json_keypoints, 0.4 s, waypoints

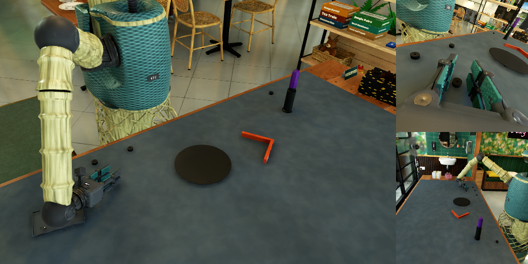R 623 -404 45, -48 83 -27, 87 50 0, 32. Camera 1401 -633 830, -63 48 -61, 58 81 3
{"arm": {"points": [680.6, -504.2, 77.5, 600.3, -417.3, 44.9, 645.5, -391.2, 44.7]}}

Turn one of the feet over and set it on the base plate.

{"arm": {"points": [680.3, -504.7, 62.5, 600.1, -417.7, 29.6, 645.3, -391.7, 29.6]}}
